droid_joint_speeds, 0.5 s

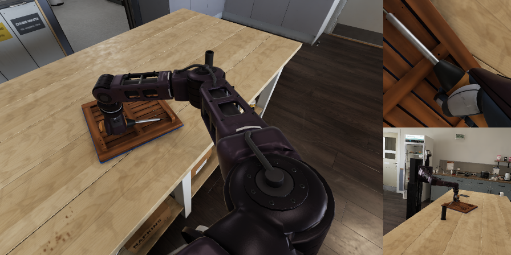R joints 72 45 -82 83 76 -72 -126, 583 -226 796, 72 -9 -69, -64 29 -71, 0, tips 31 50 88, 17 31 69, 5 25 65, -7 21 62, -18 22 63. Torso joints 583. Base. Head -51 50. Camera 100 -63 1300, 41 -50 -77, -77 -63 0

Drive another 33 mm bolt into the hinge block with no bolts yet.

[0.23, 0.12, -0.05, 0.15, 0.25, 0.05, 0.03, 1.00, 0.000, 0.000, 0.000, 0.000, 0.000, 0.002, 0.000, 0.000, 0.000, 0.000, 0.000, 0.000, 0.000, 0.000, 0.000, 0.005, 0.000, 0.000, 0.000, 0.00, 0.00]
